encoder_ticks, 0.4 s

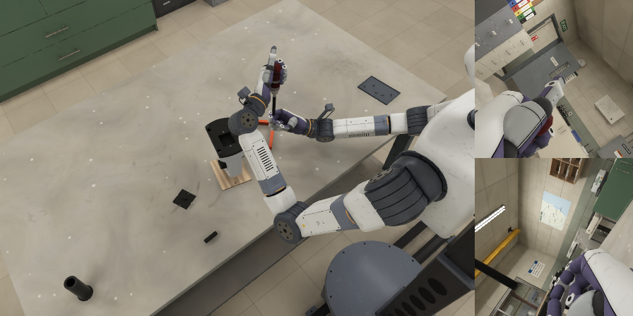R joints 32 8 -60 65 17 34 116, 560 147 191, -11 92 38, 99 8 9, 0, tips 17 41 106, 19 54 107, 7 43 68, -10 42 60, -21 40 54. L joints 28 17 -2 101 104 -65 38, 534 90 422, -34 -93 16, -94 33 -11, 0, tips 66 -95 79, 22 -42 80, 5 -41 77, -12 -37 73, -29 -47 75. Torso joints 719. Base. Camera -72 686 1165, 49 -30 -81, -59 -80 -6
2417,2140,1360,2786,2237,2434,3371,0,17,41,106,19,54,107,7,43,68,-10,42,60,-21,40,54,2367,2239,2029,3201,3233,1311,2480,0,66,-95,79,22,-42,80,5,-41,77,-12,-37,73,-29,-47,75,719,0,0,2048

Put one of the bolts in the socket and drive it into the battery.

2417,2140,1360,2787,2237,2433,3370,0,18,42,105,19,52,106,7,43,68,-10,42,60,-21,40,54,2368,2241,2029,3202,3232,1310,2481,0,64,-96,80,22,-41,76,5,-41,72,-12,-38,68,-29,-47,74,719,0,0,2048
